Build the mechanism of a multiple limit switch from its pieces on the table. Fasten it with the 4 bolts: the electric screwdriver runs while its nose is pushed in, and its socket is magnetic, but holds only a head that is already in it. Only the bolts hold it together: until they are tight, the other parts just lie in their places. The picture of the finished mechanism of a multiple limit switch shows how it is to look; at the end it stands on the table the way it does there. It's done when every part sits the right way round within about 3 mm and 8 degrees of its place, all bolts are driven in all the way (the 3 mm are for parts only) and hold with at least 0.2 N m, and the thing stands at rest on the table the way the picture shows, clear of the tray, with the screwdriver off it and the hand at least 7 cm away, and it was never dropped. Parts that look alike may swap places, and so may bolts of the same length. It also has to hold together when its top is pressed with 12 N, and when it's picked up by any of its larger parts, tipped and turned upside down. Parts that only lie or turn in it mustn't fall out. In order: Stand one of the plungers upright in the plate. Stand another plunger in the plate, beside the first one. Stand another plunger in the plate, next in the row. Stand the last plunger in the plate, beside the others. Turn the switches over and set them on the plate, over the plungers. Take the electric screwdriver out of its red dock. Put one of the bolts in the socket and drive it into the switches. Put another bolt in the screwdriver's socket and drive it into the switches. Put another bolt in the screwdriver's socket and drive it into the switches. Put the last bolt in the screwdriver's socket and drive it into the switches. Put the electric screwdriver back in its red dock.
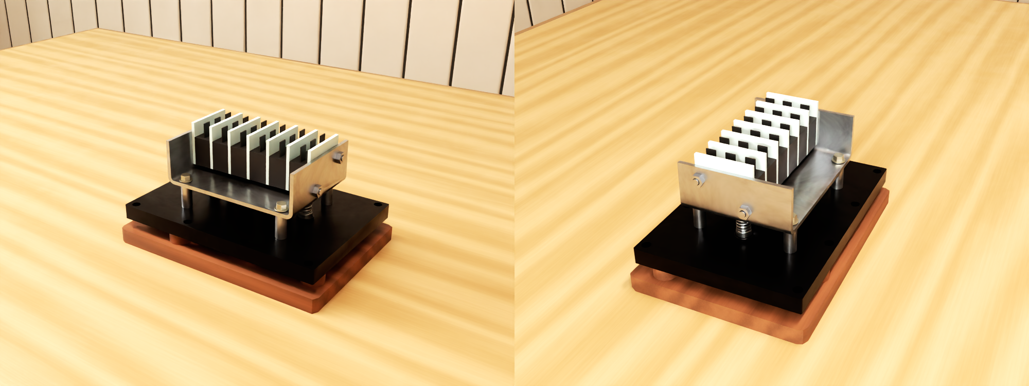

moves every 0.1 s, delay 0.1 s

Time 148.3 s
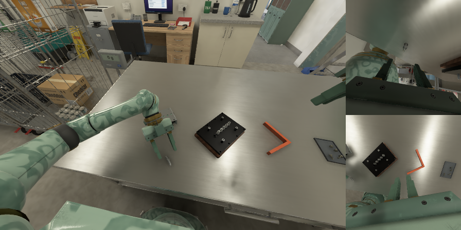C550 R602557308496598520599501517017e633526233 L495613293535567435588500547056e412584296 E510550

hold
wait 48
L500501499500500500492
L499505499
L498510499500499500491
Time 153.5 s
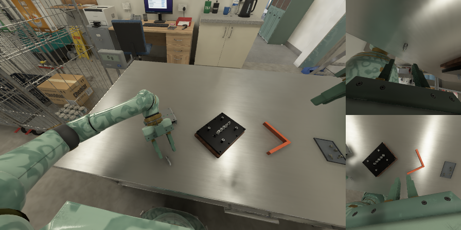C550 R602557308496598520599501517017e633526233 L495614293535567435588500547048e412585295 E510550

L497516501
L497519501500499500492
L498519500
L499517499500500500491
